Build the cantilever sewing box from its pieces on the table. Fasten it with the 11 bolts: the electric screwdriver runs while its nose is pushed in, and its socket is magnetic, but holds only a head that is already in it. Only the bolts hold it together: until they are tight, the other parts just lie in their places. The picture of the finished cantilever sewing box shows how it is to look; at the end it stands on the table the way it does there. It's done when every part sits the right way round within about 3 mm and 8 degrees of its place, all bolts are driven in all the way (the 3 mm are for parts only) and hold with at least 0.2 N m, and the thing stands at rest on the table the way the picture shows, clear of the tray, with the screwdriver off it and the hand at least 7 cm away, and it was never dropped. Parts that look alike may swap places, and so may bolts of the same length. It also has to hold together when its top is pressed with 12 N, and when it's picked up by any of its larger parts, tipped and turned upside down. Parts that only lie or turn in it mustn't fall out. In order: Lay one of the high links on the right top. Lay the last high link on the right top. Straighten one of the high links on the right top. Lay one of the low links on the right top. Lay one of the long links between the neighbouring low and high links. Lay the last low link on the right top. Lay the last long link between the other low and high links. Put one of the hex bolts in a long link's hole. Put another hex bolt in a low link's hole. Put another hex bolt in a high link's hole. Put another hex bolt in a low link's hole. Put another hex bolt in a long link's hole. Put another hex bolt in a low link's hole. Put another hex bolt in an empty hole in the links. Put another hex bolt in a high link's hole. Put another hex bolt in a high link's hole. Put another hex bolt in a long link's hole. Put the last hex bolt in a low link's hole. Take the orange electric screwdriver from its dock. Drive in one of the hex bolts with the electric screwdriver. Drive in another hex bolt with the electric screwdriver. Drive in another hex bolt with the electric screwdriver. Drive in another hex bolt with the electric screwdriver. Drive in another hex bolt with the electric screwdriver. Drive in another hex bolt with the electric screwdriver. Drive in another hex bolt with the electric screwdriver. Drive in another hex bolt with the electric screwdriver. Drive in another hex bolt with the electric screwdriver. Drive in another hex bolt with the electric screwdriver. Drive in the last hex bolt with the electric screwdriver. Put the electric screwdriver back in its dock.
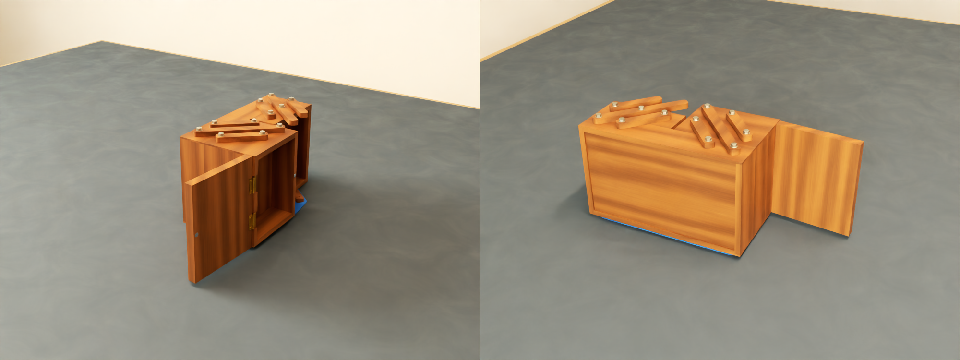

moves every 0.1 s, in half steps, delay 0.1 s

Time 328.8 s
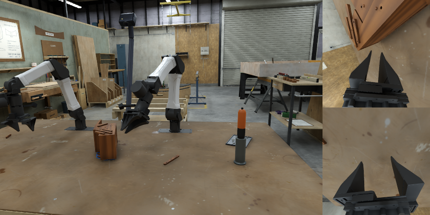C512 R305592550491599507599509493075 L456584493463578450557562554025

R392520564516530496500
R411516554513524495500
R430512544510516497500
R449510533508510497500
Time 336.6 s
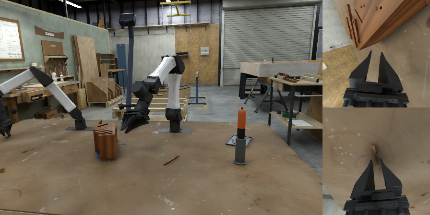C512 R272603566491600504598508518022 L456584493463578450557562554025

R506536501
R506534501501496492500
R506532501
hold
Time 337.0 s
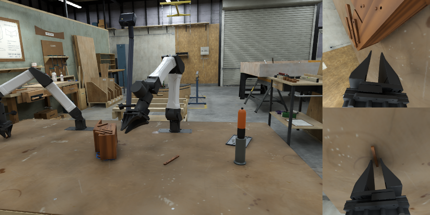C512 R273604566492600504598507519022 L456584493463578450557562554025

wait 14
R506522501500498496500
R500502498498498500500
R496486498498500504478
R496482498497500506500
hold
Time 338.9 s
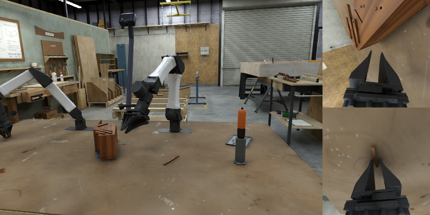C512 R272604566492600504598508519005 L456584493463578450557562554025

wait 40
R496482498 L494494499492508499500
R494472497497500508500 L475462510468540501500
R492464495495500510500 L460428524440570500496
R492460495495500512500 L450400538414592500500
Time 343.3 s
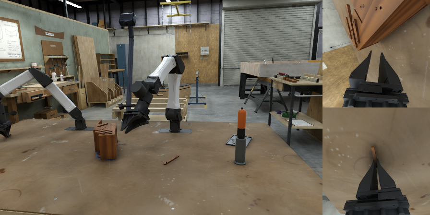C512 R272604566491600504598508519006 L455583494460576449561564547021

R494454495493502511500 L447382549394604498500
R505446494491506505500 L453380552382602497500
R523444492490512499500 L461392551376596492500
R552444485487518493500 L469408551372588490500
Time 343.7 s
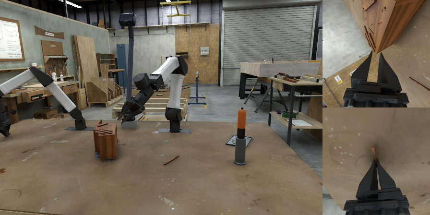C512 R272601565489599503598510518006 L450570499439554442568573496021

R581438475483524488500 L473414550369580488500
R606424464477530490500 L477416548364572489500
R633418456471534489500 L480412546358564491500
R657420450469538483500 L484408547354556494500
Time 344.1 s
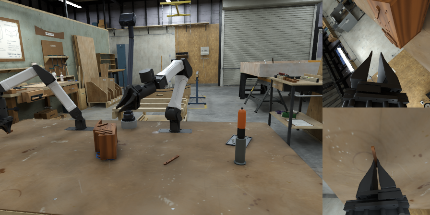C512 R281593562492600496599508508005 L447559507419523446557548434021

R669428451466544479500 L485404551350550498500
R675434452466548473500 L485400555347544500500
R679442454465552467500 L486396559345536504500
R685446455466554461500 L486398561345530508500
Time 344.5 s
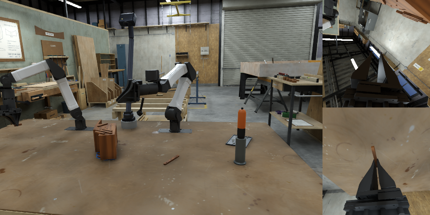C512 R302583556497598483600502492005 L446549514409495459541500409021

R687446455466556457500 L486402563348524512500
R687444457466558451500 L484412563358518515500
R685440457469556447500 L478420560372516516500
R681436457471556441500 L467426549392512518500
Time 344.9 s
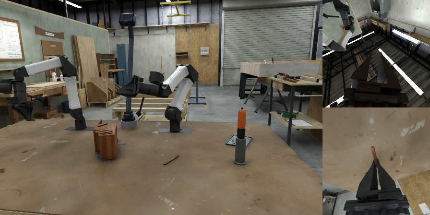C512 R322576551505595469596487474005 L444540520406474476533455417021

R679436454474552435500 L463438535414510516500
R679432454478548430500 L462454523437508512500
R677430454481542426500 L465470513
R673428452483534426500 L470476501471502505500
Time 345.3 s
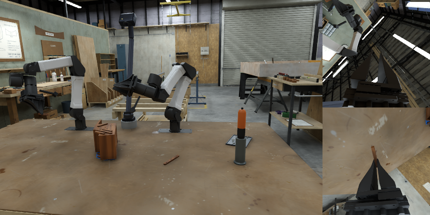C512 R346567544520586454582459459005 L437537524406466492531430435021

R669426451485526424500 L476476496484498504500
R669424453491518423500 L482474494487498505500
R667420453499508422500 L486474497
R664416447505500422500
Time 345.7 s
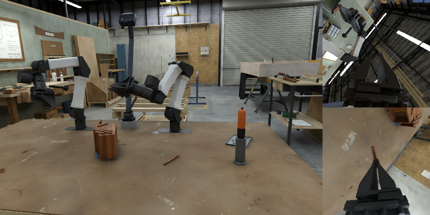C512 R368558538541575448563435457005 L435536524406465495530427438021

R662412447511492423500 L492480495
R661410449519484427500 L494480495
R661408451525478430500
R663408459530474437500
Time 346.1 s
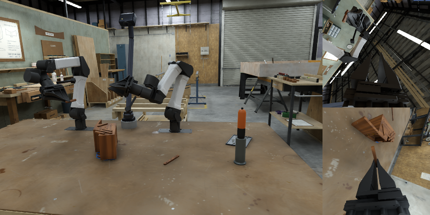C512 R391549532566563458545423456005 L434536524406465495530427439021

R662410469534470441500
R657414474535466449500
R647420478534466457500
R630430482535468467500
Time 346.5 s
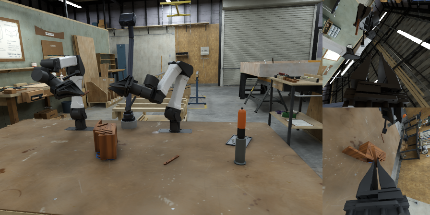C512 R410541529582552476537421451005 L434536524406465495530427439021

R612442488532472475500
R589452492526478482500
R567462494521484488500
R548470498517488490500
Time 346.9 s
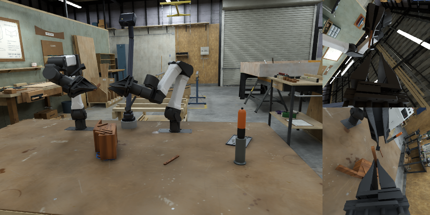C512 R426535527589546494537422449005 L434536524406465495531427439021

R536474499513490491500
R526480500
R520482500511494493500
R516486501511496495500
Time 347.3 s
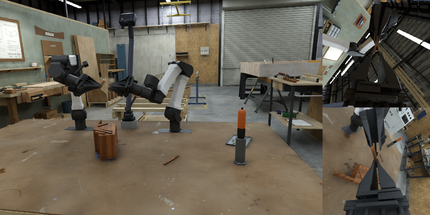C512 R431533526590544499537423448005 L434536524406465495531427439021

hold
hold
R508490503
hold
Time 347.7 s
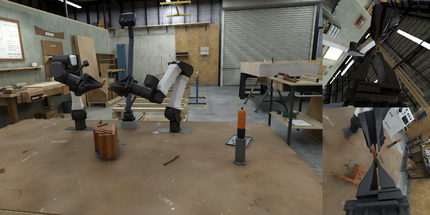C512 R432532526590544500537424447005 L434536524406465495531427439021

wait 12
L494484495
L485484493496496504500
L473482489498494502500
L463476491496496504500
L459470492
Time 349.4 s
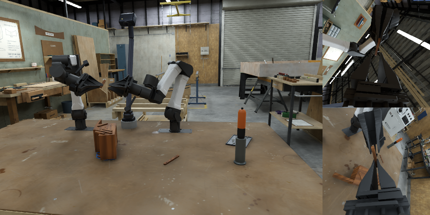C512 R432532526590544500537424447005 L432535524406465495531427439021

L463472492496498504500
L468480495
L474484494498498502500
hold
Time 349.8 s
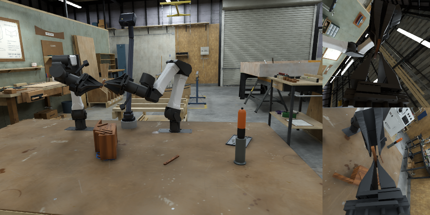C512 R432532526590544500537424447005 L428532524407463496531427440021

hold
hold
hold
hold
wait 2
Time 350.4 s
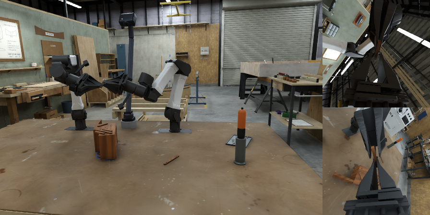C512 R432532526590544500537424447005 L427532524407463496532427439021

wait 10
L496494498
L500494500498500500479
L502496502
hold
L502496502500500500500
hold
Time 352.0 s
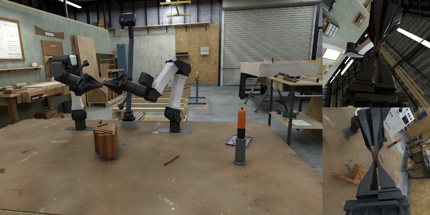C512 R432532526590544500537424447005 L427532524407463496532427439005

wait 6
R508490501507498495515
hold
hold
hold
hold
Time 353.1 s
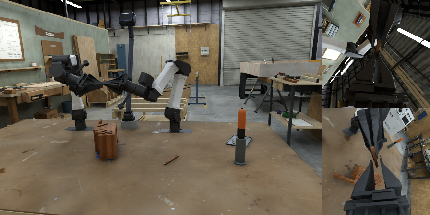C512 R432532526590544500537424446020 L427532524407463496532427439005

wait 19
R504492502
R491494505504496496500
R479496508506496499500
R469494505
R466490503504496500500
R466486495
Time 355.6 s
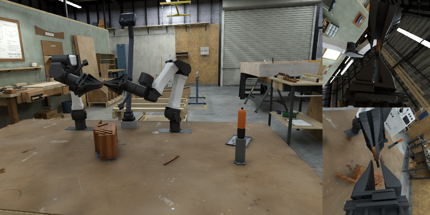C512 R428532526589545501538426445020 L427532524407463496532427439005

R470482495500498496500
R478484498
R482486498
R488486497
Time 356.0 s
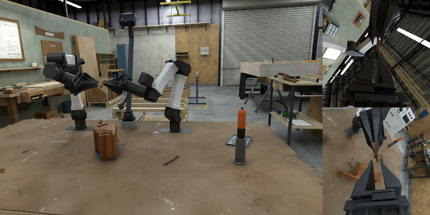C512 R425531526589545500538425445020 L427532524407463496532427439005

R493488493501498494500
R495490493
hold
hold
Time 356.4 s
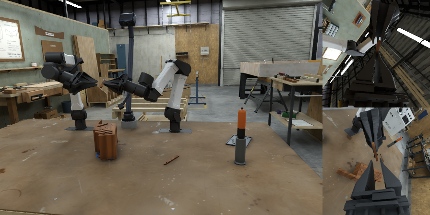C512 R424530526589545501538425446020 L427532524407463496532427439005

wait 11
L502498500
L511516491507494495500
L520540482513486485500
L528564481515478473500
L534582481510470461500
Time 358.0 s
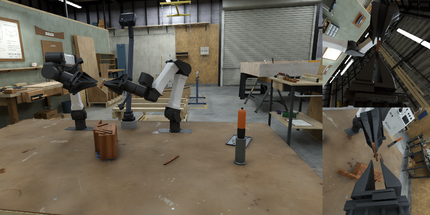C512 R424530526589545501538425446020 L428534523406466493531427439005

L540594484505464450500
L544598484499460444500
L545590486494458437500
L545580486490458433500
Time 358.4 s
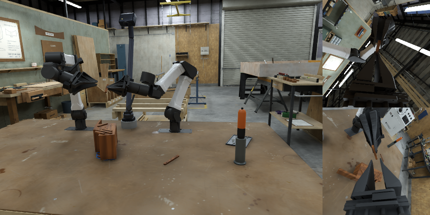C512 R424530526589545501538425446020 L434541523404483479526421444005

L548580482485460424500
R501496494496496496500 L550576483480462416500
R511528487467480505500 L554574479469464405500
R524564478432460516505 L558576481462468394500
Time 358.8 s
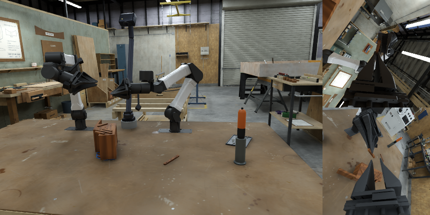C512 R425530526589545501540424449020 L439549522407511465507412454005

R537592473407440524500 L560576483453472383500
R545608468391426528500 L562568484445478376500
R548608460383418527500 L558560481438484372500
R544600454381416523500 L554550481434492369500
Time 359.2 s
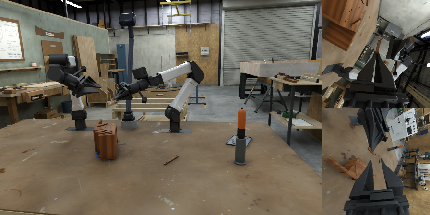C512 R432542524583555508555417496025 L443556522423543452467410473005

R545592452384416519500 L548542482433498373500
R546584454392418516500 L540538486435504379500
R548574462406426513500 L539546492444508390500
R549566470423434511500 L538558498453510403500
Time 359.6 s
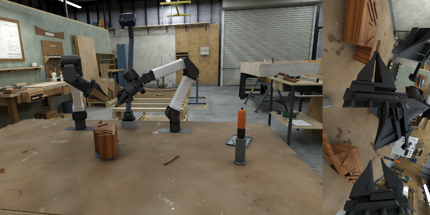C512 R438551521577563510553428545025 L446562521446560441430429493005

R546564482443448509500 L536554499461510420500
R539560492461460506500 L532544499470508437500
R533552495477474506500 L526534498476506452500
R524544498 L524532498483504462500
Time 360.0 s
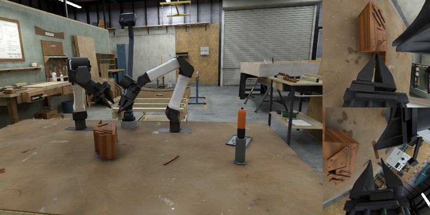C512 R444556521574567513542441569025 L448568521461564434412452505005

R514526501491492505500 L520528498489504471500
R505508507490496503500 L516526499
R501498506 L514522501494502481500
R502494504 L512518501
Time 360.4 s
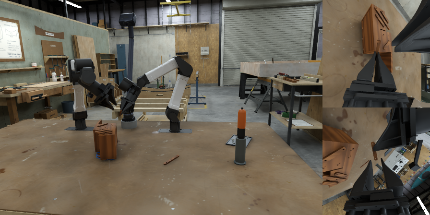C512 R446559522572568514540442571025 L450570521466565432409460507005

hold
hold
R500486502
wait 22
R506486501490500497500
R520488498491502493500
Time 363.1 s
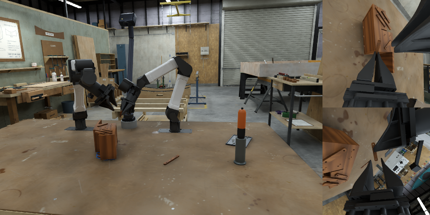C512 R446559522572568513541443571025 L450571521466565432408461507005

R530494499491502491500
R536506503493502493500
R534510505494502495500
R529510507
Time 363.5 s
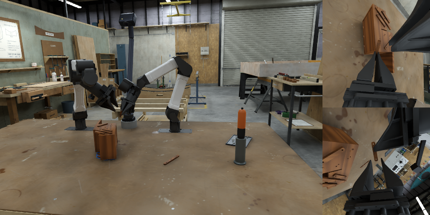C512 R449561522573567513540443572025 L450571521466565432408461507005

R522514504498502500500
R518528500502502502500
R512536497504502504500
R510536497505502507500
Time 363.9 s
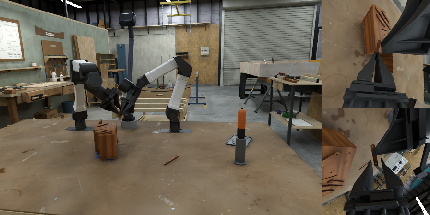C512 R452563523574566513539442572025 L450571521467565432408461507005

hold
R506532499
hold
hold
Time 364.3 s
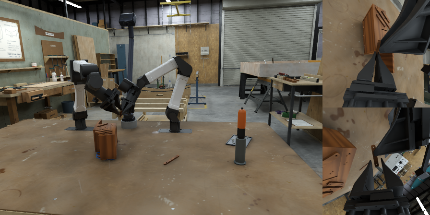C512 R452565523573567514539442571025 L450571521467565432408461507005

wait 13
R504522498
R504508498502500502500
R502496500500500500475
R504494500
hold
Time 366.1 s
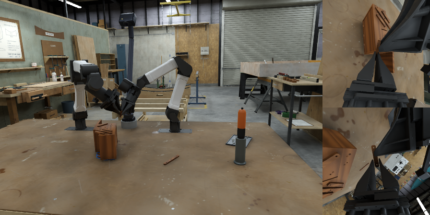C512 R452565523573567514539442571010 L450571521467565432408461507005

R504494502
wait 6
L508510501497502490515
hold
hold
hold
